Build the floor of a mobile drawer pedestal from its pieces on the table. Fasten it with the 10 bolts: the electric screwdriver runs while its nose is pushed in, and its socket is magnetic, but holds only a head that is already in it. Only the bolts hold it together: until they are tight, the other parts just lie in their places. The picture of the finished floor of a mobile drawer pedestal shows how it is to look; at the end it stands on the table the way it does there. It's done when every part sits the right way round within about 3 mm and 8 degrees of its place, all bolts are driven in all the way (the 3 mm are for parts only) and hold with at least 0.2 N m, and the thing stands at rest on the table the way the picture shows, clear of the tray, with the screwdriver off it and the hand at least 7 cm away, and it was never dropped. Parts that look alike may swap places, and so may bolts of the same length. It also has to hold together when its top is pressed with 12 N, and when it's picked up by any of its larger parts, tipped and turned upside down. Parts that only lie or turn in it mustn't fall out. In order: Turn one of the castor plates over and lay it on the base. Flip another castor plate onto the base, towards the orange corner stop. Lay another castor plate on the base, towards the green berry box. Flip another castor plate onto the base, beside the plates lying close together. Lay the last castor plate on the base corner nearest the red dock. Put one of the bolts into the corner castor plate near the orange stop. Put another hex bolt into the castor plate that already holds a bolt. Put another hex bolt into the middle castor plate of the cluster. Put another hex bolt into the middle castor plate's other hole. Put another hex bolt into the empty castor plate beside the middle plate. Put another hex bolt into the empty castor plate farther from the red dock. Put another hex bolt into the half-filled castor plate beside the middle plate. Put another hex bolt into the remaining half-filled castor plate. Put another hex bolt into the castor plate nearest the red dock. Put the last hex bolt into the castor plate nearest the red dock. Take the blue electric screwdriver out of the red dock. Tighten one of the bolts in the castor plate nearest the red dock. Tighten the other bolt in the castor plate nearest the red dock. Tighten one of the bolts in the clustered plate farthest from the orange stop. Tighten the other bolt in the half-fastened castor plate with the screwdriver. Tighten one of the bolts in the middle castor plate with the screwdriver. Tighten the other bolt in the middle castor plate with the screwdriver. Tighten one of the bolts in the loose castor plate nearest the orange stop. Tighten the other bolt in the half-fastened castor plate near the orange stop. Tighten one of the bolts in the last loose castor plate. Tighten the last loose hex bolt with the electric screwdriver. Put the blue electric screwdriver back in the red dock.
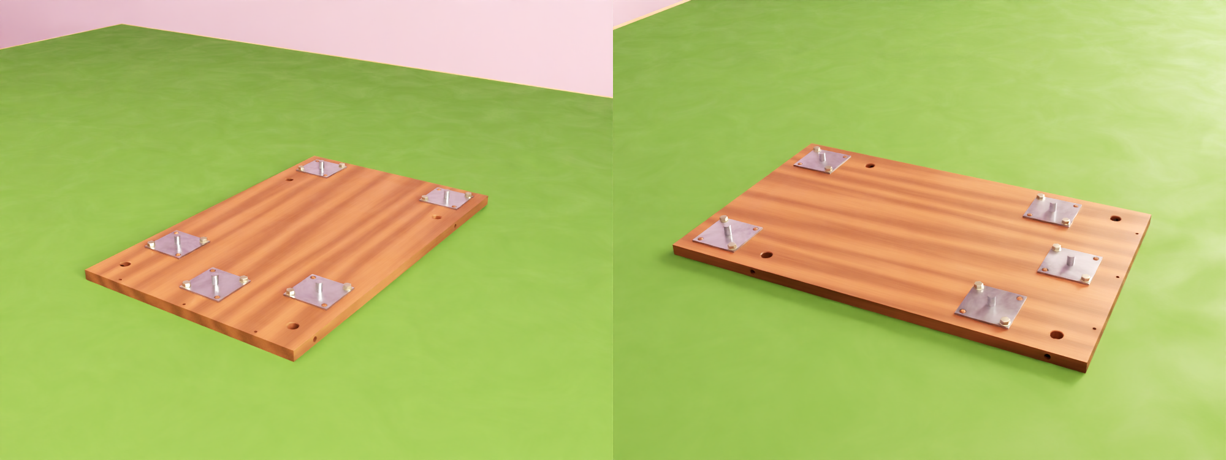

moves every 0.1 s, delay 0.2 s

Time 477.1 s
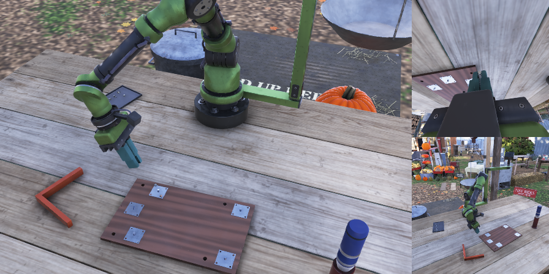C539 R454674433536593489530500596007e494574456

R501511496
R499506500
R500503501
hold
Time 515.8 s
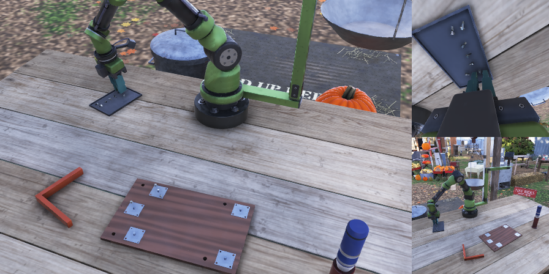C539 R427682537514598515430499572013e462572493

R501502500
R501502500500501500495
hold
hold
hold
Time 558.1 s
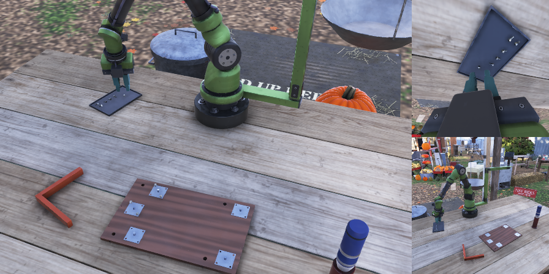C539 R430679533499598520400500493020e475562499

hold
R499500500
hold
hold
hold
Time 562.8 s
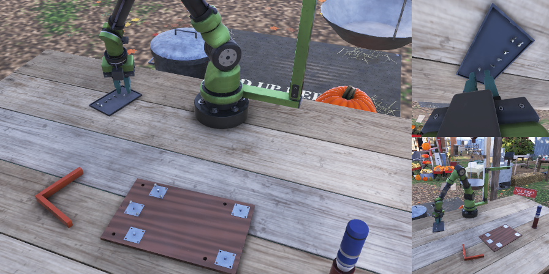C539 R430680533499598520400500494018e473563498

R500503500500501500500
R501504500500501500500
R501506500500501500500
R500506500
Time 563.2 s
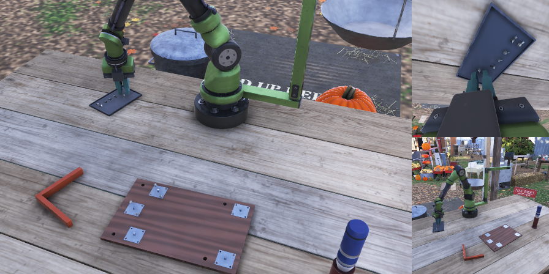C539 R430682533499598520400500496012e472564498

R499504500
R499502500
hold
R499502500500500501496
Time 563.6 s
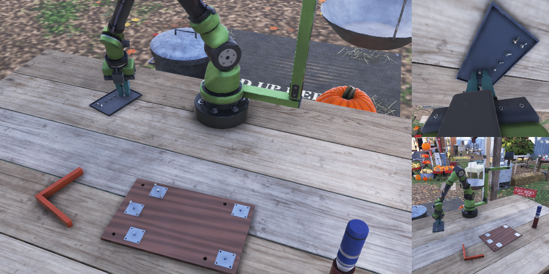C539 R430683533499598520400500497012e471564498

hold
hold
hold
R499502500501500500497
hold
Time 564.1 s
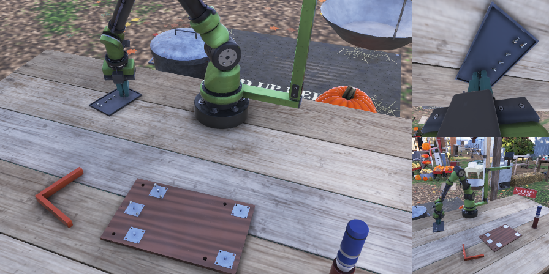C539 R430683533499598520400500497007e471564498

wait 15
R500500500
R500494500
R502486496500503500500
R504479486500508500500
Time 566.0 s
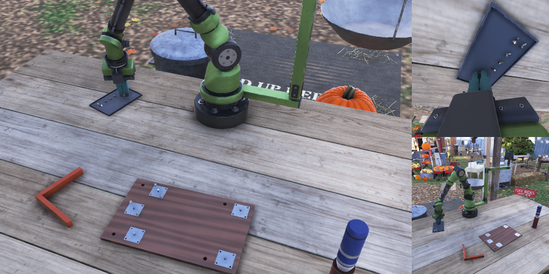C539 R430683533499598521400500497006e471564497

R508480474500514500500
R511489461500521500500
R513497453500525500500
R513501450500526500500
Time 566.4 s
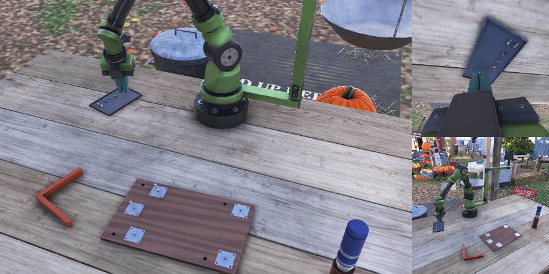C539 R432676527501598521400499508006e478561495

R513501449499527500500
R513500450499527500500
R513499450500527500500
R513498450500527499500
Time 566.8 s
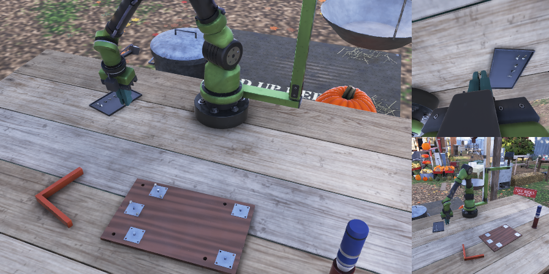C539 R438676506508598519410499544006e483561486

R513499450499527499500
R513500450499526500500
R512500450500526500500e510505480
R512500450500527500500
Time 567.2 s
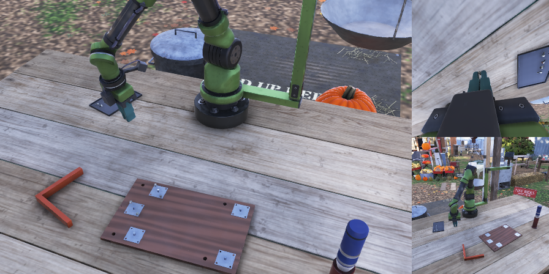C539 R443675485515598514434500575006e487562479

R512500450499527500500
R512501449499526500500
R511501449499526500500
R511501449500526500500
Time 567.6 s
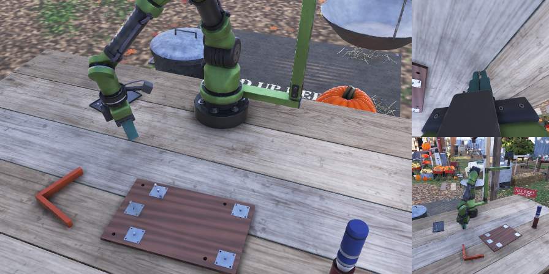C539 R448675463519598507468499595006e492564471

R510500450500526500500
R509501451499525500500
R507504458499522500500
R506509469499516500500
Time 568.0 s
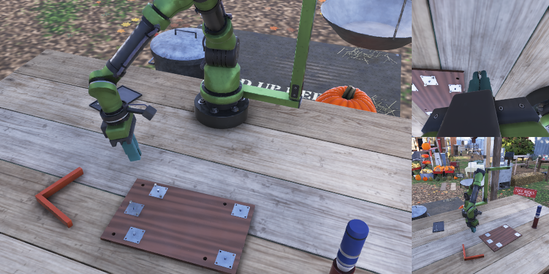C539 R453675442520598500505499600006e496568463

R504512481499509500500
R502511492500504500500
R500508498
hold
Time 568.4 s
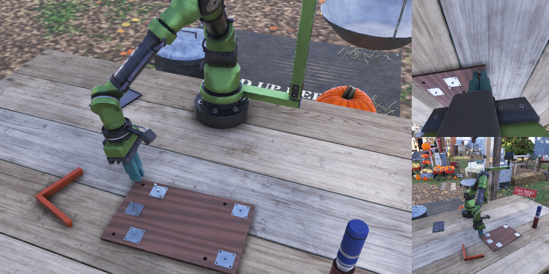C539 R456679428520598494529500596006e498572457

hold
hold
hold
hold
hold
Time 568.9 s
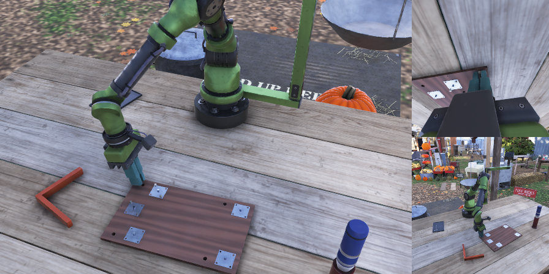C539 R456681427520598494530500595006e498573456

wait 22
R500501500
R500503499
R500505499e502504496
R500504499
R500503500500500500511
hold
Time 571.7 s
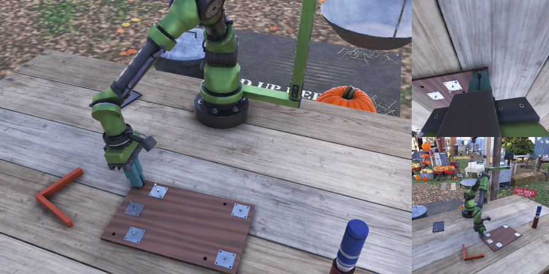C539 R456682427520598494530500595006e498574455

hold
hold
hold
hold
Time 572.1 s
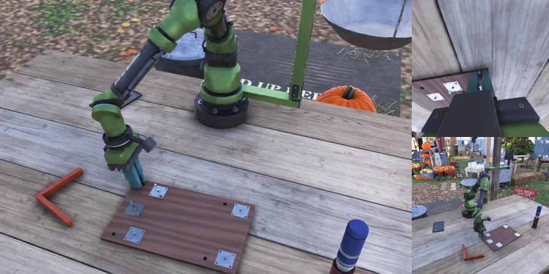C539 R456682427520598494530500595017e498575454

R500500499499500499500
R498498499499500497500
R495497500498500494500
R490499503497500490500
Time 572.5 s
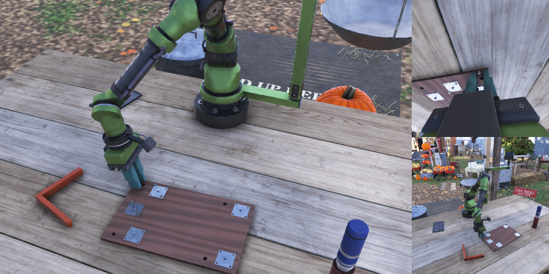C539 R456682427520598494530500595017e498575454

R488502504495500488500
R491503503496500489500
R495503502498500493500
hold
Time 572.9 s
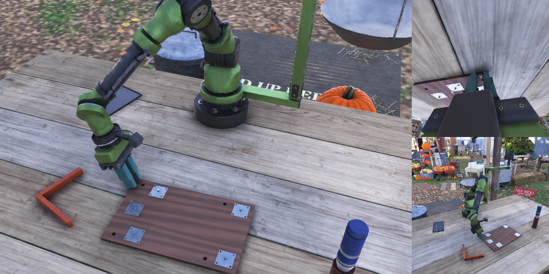C539 R452682428532594490530500595017e489577455

hold
hold
hold
hold
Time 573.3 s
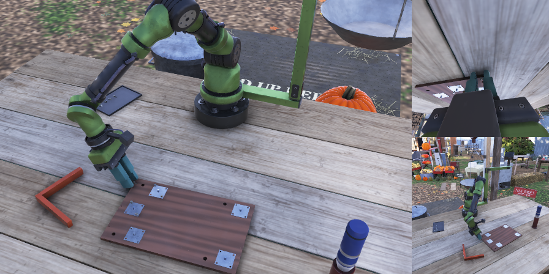C539 R451683428538592488530500595017e485579455

hold
hold
hold
hold
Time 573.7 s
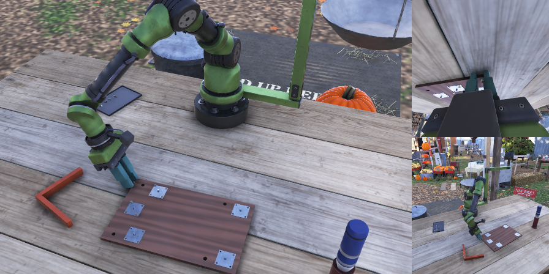C539 R451683428538592488530500595017e485579455

hold
hold
hold
hold
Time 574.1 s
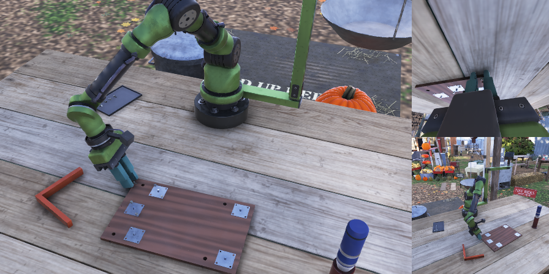C539 R451683428538592488530500595017e485579455

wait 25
R499501500500499500500
R499503500500498501500
hold
R500502500
hold
R500501501
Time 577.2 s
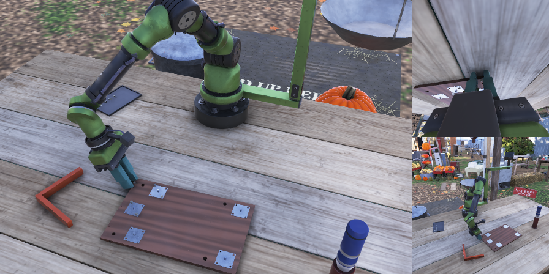C539 R451683428537592489528500596017e485579454

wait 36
R500501500500500500491
hold
hold
hold
R500501499500500500497
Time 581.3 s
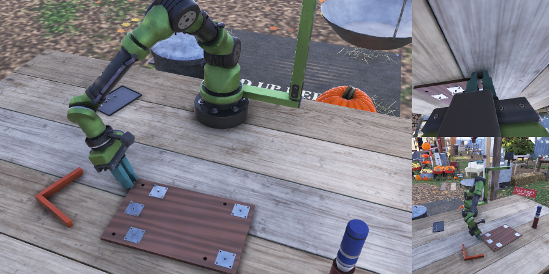C539 R451683429538592489529500596007e484579454

hold
hold
R500501499500500500509
hold
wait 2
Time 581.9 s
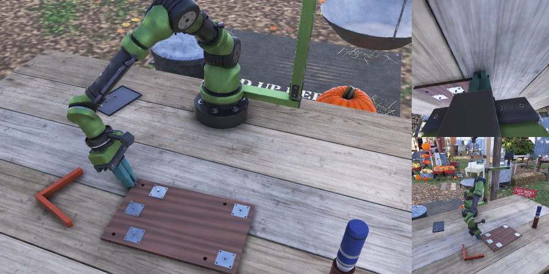C539 R450683429538592489529500596006e484580454

hold
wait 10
R500497499
R500492498500500501500
R501487491502502507500
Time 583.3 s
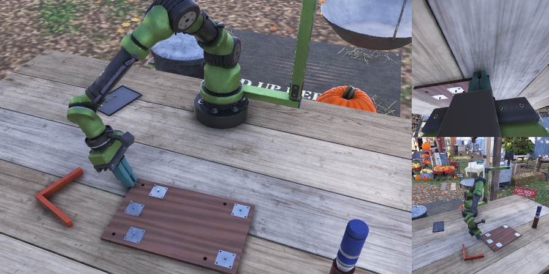C539 R450683429538592489529500596006e484580454

R502486481505505515500
R503489471509507523500
R502494466511509528500
R502496461512510530500
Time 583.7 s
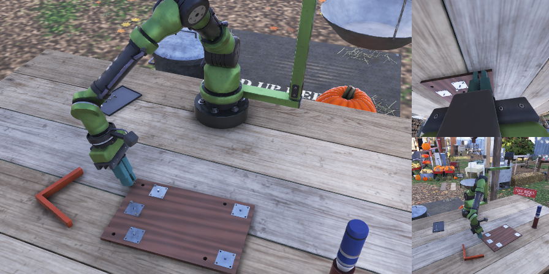C539 R451679424527596491532500595006e492576454

R502496459513510530500e561537470
R503496459515509529500
R504496461515509528500
R504498468513508524500
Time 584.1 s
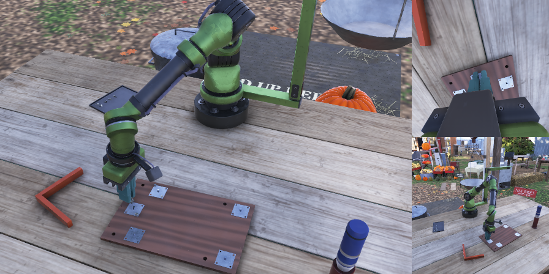C539 R452677409486599508545499589006e516584445

R503501476511507519500
R502505486507504511500
R500508494
R499506499500500501500
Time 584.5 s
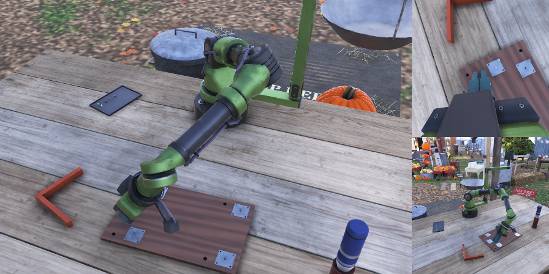C539 R453675395455584530555500583006e528606435

hold
hold
hold
hold
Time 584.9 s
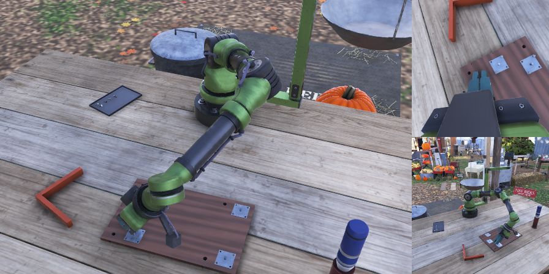C539 R453678393452582532556500583006e528610434

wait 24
R500501500
R500502501
R500502501501501501500
R501502501
R501502501501501502500
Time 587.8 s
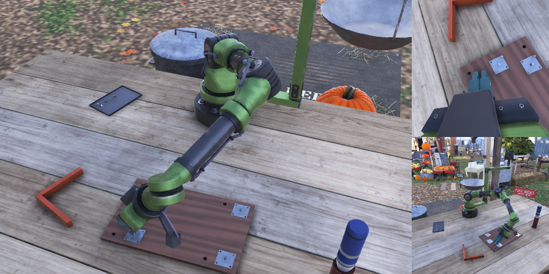C539 R453678394452582532556500583006e528610434

R501501500501501502500
R500501500502501503500
R500500501502501503500
R500500501502501502500
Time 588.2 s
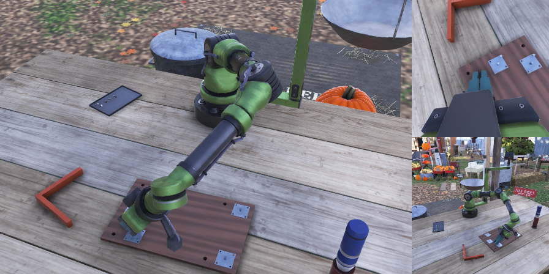C539 R454679394450580535557500582006e529612433

R500501501502501502500
R500501501502501503500
R501500500502501503500
R500499500502501502500
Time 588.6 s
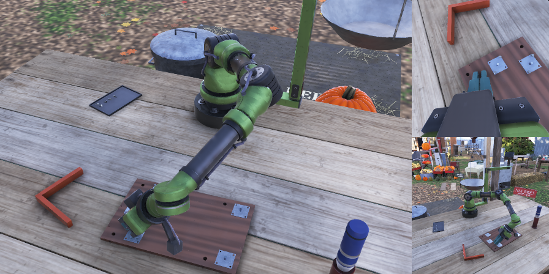C539 R454679394448577538559500581006e529614433

R500500500501501502500
R501500500501501502500
R502500500502502503500
R501500500503502503500
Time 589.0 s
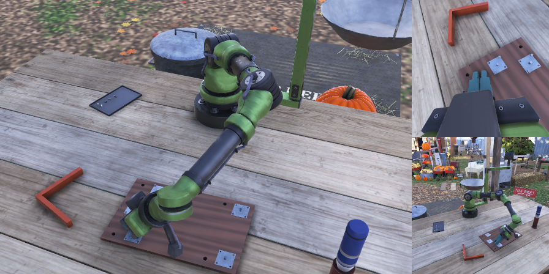C539 R454679394446574540560500580006e529617432

R501501499503502504500
R501501499504502505500
R501501499504502505500
R501502499503502504500
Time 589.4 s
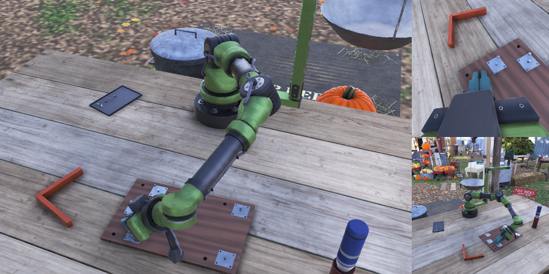C539 R454679394443569545562500578006e529620432

R501502500502503503500
R501501500502504502500
R500501500501504500500
R500502500500504500500
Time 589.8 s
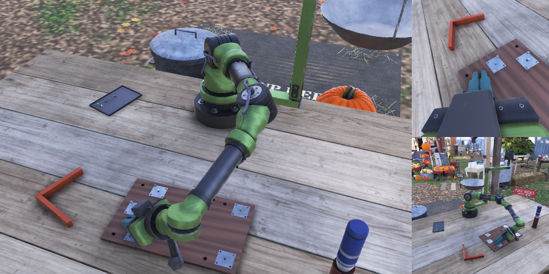C539 R454679394441563550565501576007e527625431

R500502500500504500500
R500502501500504500514
R500501501500502499506
hold
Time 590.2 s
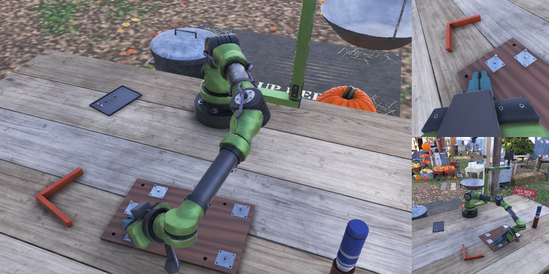C539 R454680394444562554569500572007e523627430

hold
hold
hold
hold
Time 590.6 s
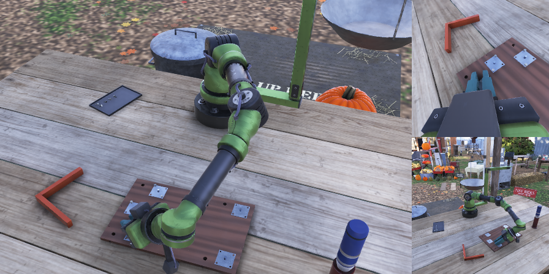C539 R454680394445563555570500571013e522627430

hold
hold
hold
hold
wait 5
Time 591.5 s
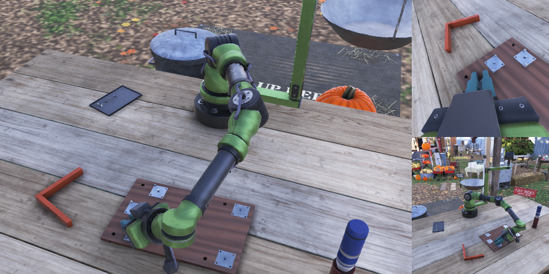C539 R454680394444563555570500571013e522627430

hold
hold
hold
hold
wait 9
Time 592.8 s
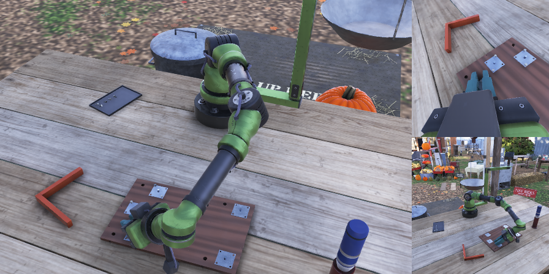C539 R454680394444563555570500571013e522627430

hold
hold
hold
hold
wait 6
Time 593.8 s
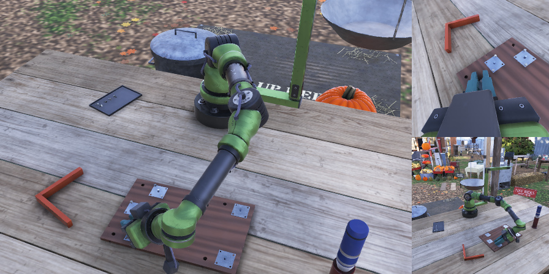C539 R454680394444563555570500571013e522627430

hold
hold
hold
hold
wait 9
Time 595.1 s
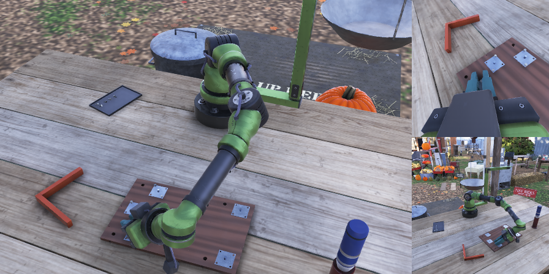C539 R454680394444563555570500571013e522627430

hold
hold
hold
hold
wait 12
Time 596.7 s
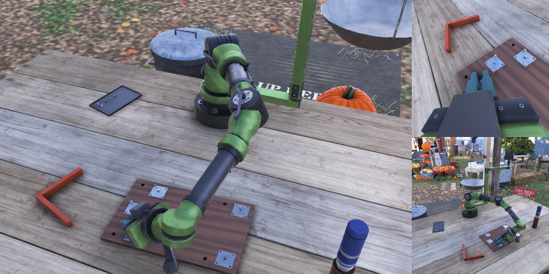C539 R454680394445563555570500571013e522627430

hold
hold
hold
hold
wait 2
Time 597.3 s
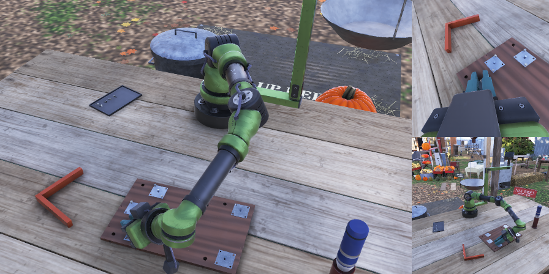C539 R454680394445563555570500571013e522627430

hold
hold
hold
hold
